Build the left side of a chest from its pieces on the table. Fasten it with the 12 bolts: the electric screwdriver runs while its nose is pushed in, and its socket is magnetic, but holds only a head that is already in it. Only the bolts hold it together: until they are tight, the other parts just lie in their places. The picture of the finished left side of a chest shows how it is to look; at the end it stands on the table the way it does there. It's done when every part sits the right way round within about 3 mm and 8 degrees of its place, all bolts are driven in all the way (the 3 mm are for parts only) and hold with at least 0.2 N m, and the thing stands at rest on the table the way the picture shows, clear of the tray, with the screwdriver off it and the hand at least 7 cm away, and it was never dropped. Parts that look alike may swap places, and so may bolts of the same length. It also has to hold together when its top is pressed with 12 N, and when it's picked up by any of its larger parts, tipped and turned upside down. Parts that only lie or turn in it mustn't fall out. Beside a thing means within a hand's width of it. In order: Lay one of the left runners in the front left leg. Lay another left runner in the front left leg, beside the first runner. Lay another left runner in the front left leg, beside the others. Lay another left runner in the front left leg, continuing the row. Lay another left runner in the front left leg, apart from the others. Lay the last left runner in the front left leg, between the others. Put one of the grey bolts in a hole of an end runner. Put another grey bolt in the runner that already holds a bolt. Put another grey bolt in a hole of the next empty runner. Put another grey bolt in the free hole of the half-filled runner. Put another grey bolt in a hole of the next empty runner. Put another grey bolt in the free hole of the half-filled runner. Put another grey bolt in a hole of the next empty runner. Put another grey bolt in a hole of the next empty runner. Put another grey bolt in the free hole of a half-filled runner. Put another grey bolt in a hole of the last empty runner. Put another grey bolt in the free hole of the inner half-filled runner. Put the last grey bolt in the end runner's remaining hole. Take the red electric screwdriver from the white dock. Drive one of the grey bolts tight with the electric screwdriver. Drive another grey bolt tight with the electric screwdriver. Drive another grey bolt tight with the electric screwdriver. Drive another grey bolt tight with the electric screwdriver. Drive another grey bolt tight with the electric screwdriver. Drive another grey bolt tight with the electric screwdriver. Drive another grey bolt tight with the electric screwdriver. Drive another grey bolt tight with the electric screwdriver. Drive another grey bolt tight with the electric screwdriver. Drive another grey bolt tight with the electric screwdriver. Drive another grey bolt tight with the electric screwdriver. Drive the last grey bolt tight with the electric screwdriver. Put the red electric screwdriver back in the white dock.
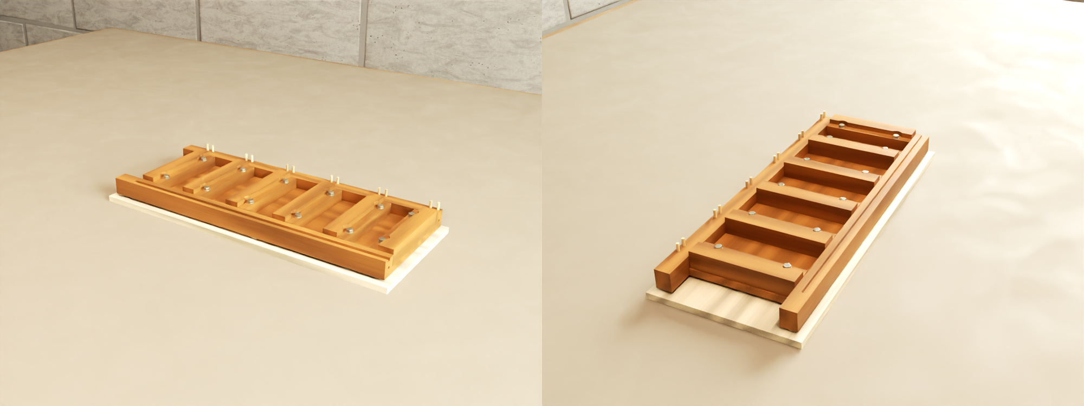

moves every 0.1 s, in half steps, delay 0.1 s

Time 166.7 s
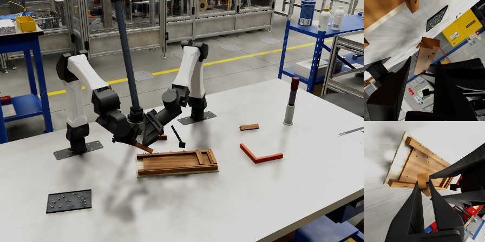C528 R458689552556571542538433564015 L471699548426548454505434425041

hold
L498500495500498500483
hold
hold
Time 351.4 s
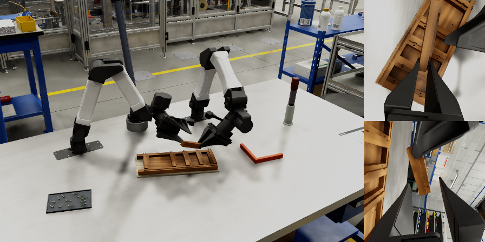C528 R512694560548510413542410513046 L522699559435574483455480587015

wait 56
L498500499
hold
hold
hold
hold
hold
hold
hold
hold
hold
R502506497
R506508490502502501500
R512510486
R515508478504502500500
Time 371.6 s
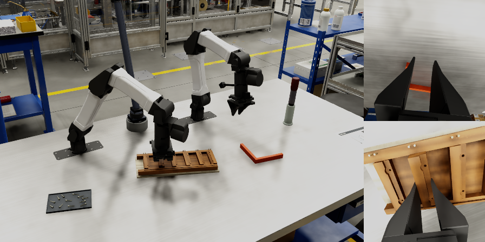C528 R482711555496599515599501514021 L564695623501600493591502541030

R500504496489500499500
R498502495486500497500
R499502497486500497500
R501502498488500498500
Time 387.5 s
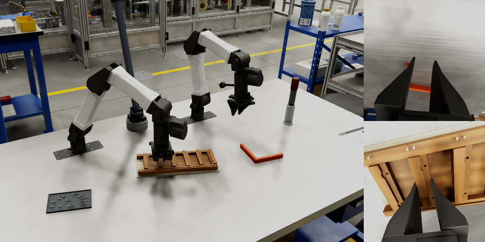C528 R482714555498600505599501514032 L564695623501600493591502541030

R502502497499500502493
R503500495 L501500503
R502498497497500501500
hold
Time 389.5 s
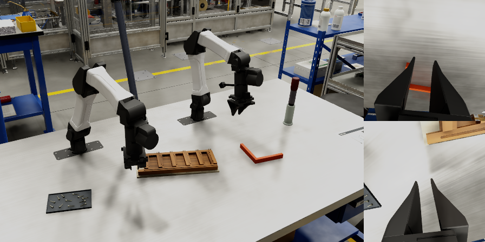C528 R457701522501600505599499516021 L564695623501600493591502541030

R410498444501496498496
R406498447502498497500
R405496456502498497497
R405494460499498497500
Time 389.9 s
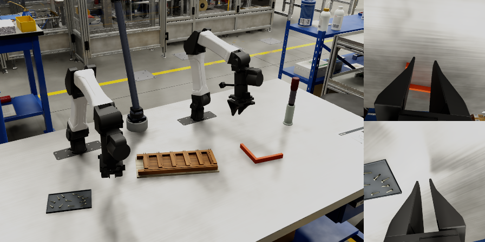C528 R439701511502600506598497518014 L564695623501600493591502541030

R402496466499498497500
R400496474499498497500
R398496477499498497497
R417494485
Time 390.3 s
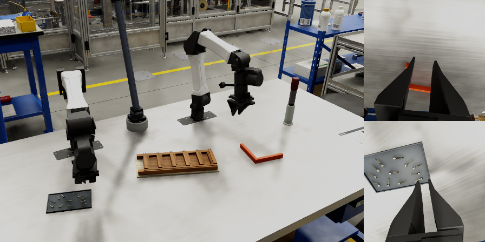C528 R420701504503600505598496519011 L564695623501600493591502541030

R443494491499498497500
R468496496
hold
hold
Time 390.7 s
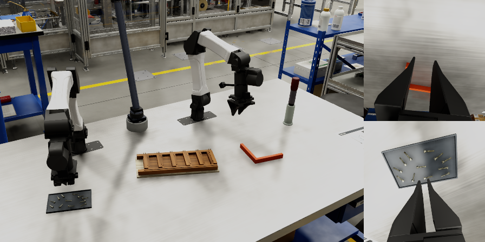C528 R410701501504600505598495520011 L564695623501600493591502541030

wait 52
R501496503500498500500
R501498503498488499500
R500502500497476498500
R500508504497458498500
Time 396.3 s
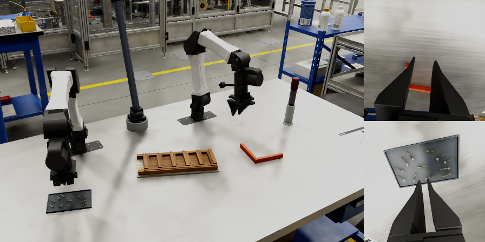C528 R409701501504600504596495527011 L564695623501600493591502541030

R500514504497444496500
R497516505497434496500
R496518503497428498500
R500518500495426497500
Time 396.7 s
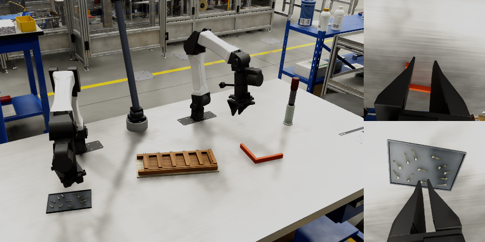C528 R408705502504600505576494565011 L564695623501600493591502541030

R502518497496426495500
R502518497496428495500
R505518496497428498500
R509516496497430498500
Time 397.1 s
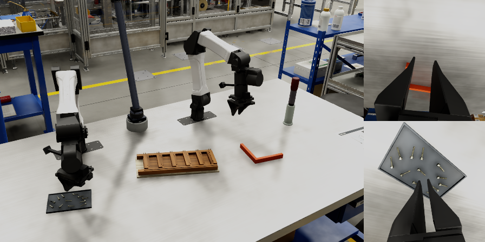C528 R409708502504600505541494591011 L564695623501600493591502541030

R513516493497434496500
R510512494497448496500
R506508494497464498500
R504502497497482498500
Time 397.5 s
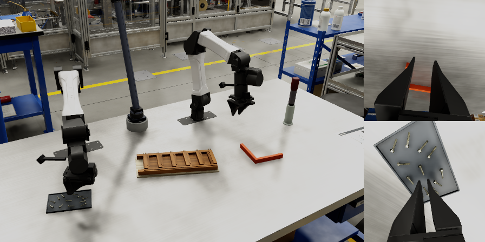C528 R410712501503600505499495600011 L564695623501600493591502541030

R503500499498492499500
hold
R503498499
hold
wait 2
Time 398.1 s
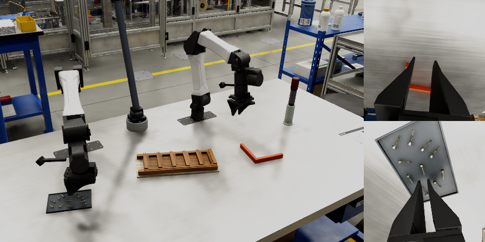C528 R410712501503600505497495600011 L564695623501600493591502541030

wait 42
R500504500500500500500
R497512501
R497520501
R497526501
R496528500
R496526500503500499500
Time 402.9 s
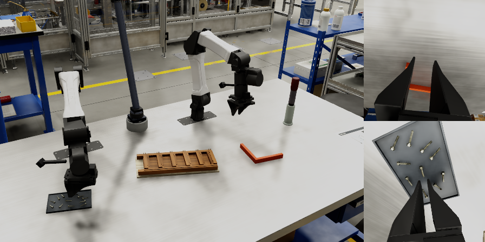C528 R410714501503600505496495600011 L564695623501600493591502541030

R496522500
R496518500
R497516501
R500516500500500500497
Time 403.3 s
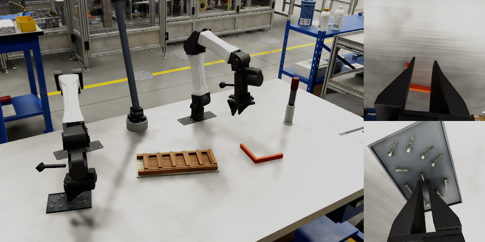C528 R409718501504600506496495600011 L564695623501600493591502541030

R502514501500500500505
hold
R497508501501500498497
hold
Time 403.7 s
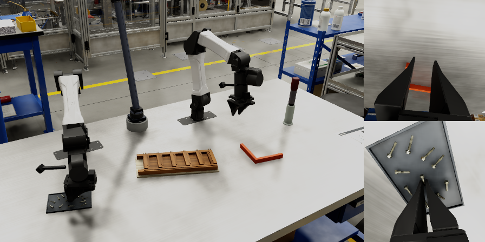C528 R409719501504600505496495600004 L564695623501600493591502541030

hold
hold
hold
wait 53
R501504498 L498498495499504497500
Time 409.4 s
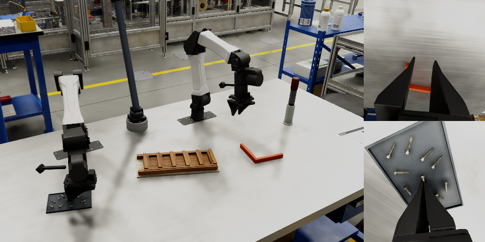C528 R409719501504600506496494600002 L564695623501600493591502541030

R501494498 L495496476498512495500
R502482497498500499500 L485496453495522488503
R506470497 L473494430494534483500
R514464503498508495500 L457492414491542479493
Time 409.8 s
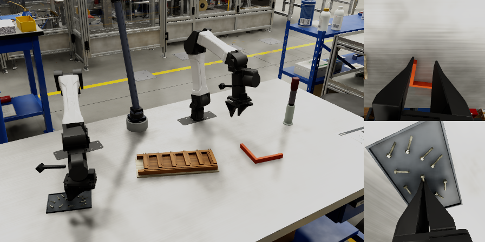C528 R409717501503600506496494600002 L561695615507599491596496527033

R531466518500516491500 L442490408488544480500
R548478536507526488500 L430490412486544480497
R563494556516536484500 L419490420485542482500
R571504570521544482500 L410488428484540484500
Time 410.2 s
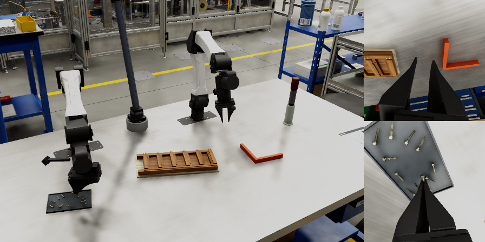C528 R418713508513599510512489599002 L548694598514597479599485497024

R574506576523546483500 L400486437483538486500
R573500578525544484500 L396484444484536488497
R574494576528544486500 L395482450482536492500
R572490580532544488500 L396482457481534494500
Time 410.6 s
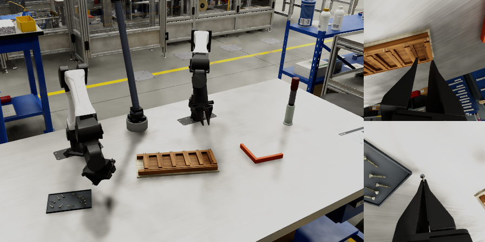C528 R432714523527594521539469587002 L528691587514592464593475472021

R571488586534544492500 L391484469482534495500
R566484587536544493500 L389482477482534495497
R564478586540544495500 L388484487482532495507
R560474584544542499500 L387486496483530497500
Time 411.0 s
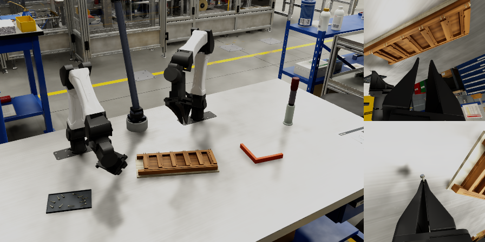C528 R445711540540585534561448560002 L507687582506586450583468454018

R560472582547540501500 L389486502484530500500
R556470580548540504500 L393488506486530501500
R552464580551540508500 L396496510488528500500
R550458579556538511500 L408502512491524500497
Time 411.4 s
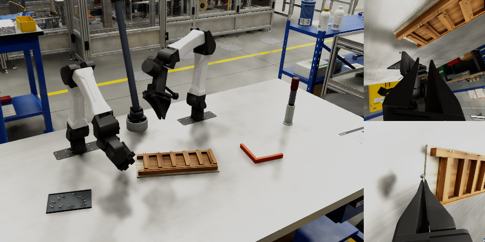C528 R456705556548573548575437521002 L485685584493581442572463441018

R546456577557534514500 L430508502491518500500
R541454574559532517500 L454514492493510501500
R534452570560530520500 L474516485
R529454562558526523500 L491514488500502500500
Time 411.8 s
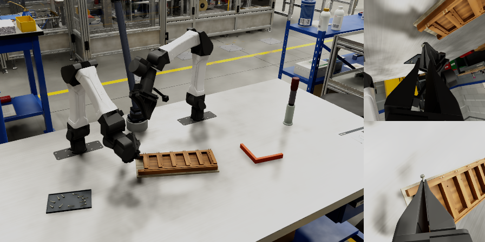C528 R464698569553558562581444484002 L475687584488579439567461437015

R523456557555522524500
R518464545547516522500 L501508498
R512474532535512515500
R508484518520508509500
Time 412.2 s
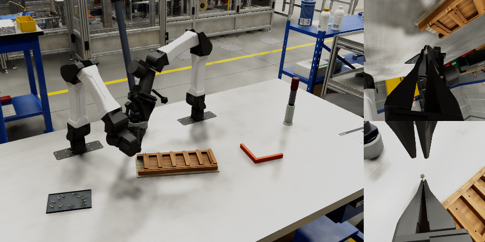C528 R468690580554542573584471455002 L475688583488579440567461436015

hold
hold
hold
R501498503501500498500
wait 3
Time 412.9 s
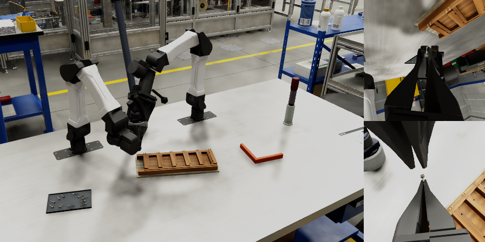C528 R468689581554540574584474453002 L475688583488579440567461436015

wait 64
L503504495499500502500
L504506493
L506514494
L506518494500502500500
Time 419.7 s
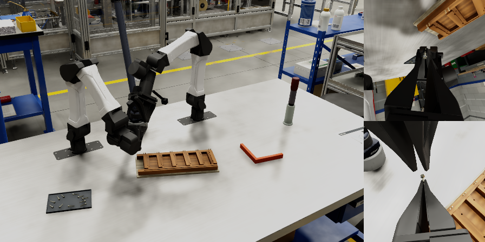C528 R468689581554540574584474453002 L475690582487579439567462436015

L504518493
L501514494500500500495
L500510496
L499510497
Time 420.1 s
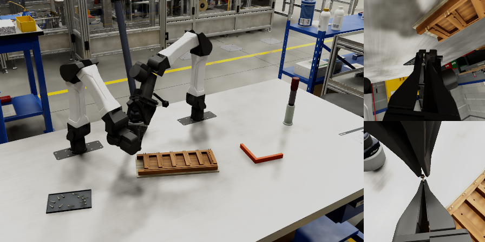C528 R468689581554540574584474453002 L476692581487578439567462436009

hold
hold
L503506499501502498497
hold
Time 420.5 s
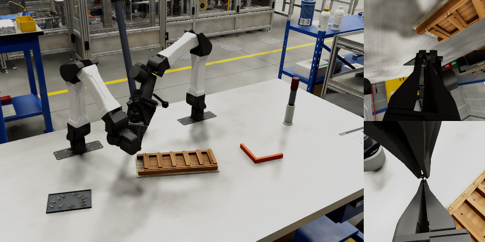C528 R468689581554540574584474452002 L476692581487578439567462436006

L503506499500500500497
hold
hold
R500496500 L503504499501500498504
hold
hold
hold
R502496501
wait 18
R500496500501500498504
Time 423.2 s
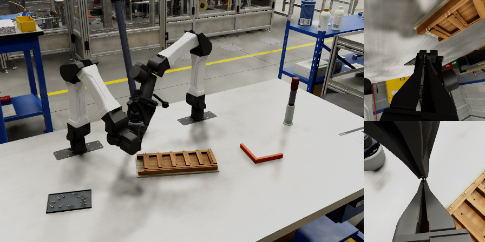C528 R468689581554540574584474453002 L476692581487578439567462436006

L503502499
R502498501498500499506 L500500500500500500500
L500500500
R500498500500500500504
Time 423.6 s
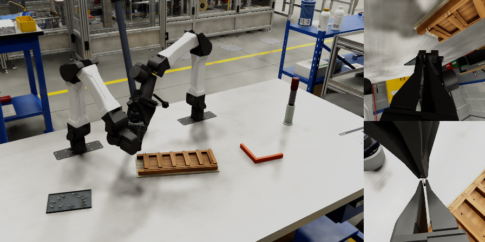C528 R468689581554541574584474452005 L475692581486578439566462436006

hold
R499498497
R495494488 L500500496502498501500
R491492479498500499500 L501500494
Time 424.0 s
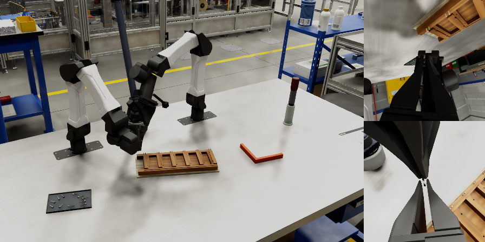C528 R468688580554540574584474453009 L475692581487578439567462436006

R485496469490498494500 L500500496503498499500
R479502463479492488505
R475518458464484482500 L499500497
R474532456453478478500 L499500493502498501500
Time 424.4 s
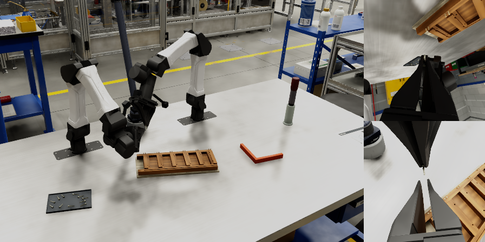C528 R464689573554546570584462461014 L475692581487579440567462436006

R470542451446472474497 L493498475507488504500
R468544447445468476500 L488496452515478506500
R464548441444466478500 L489502425524466511500
R461548434443462479500 L495510407529456514500
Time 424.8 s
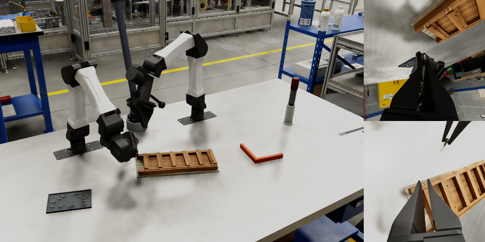C528 R459698563550562560579439498011 L473692572492584446576470443006

R457546425445460483500 L506522400532450516500
R455542422446458486500 L515534405533448514500
R451540415447454488500 L526548414532448513500
R451536412449454489500 L532556426527452513500
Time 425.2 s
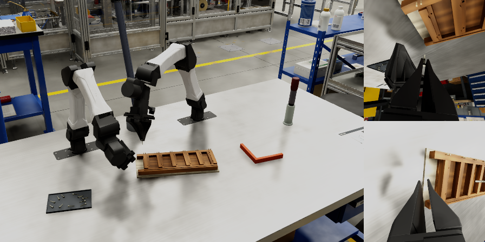C528 R450706547542578546566438543011 L475697553500593463594488469006

R447534411451452493500 L531556449522462510500
R441528409454452497500 L523550467514474508500
R439520408456450501500 L514536483507486504500
R438514406460450502500 L503524490
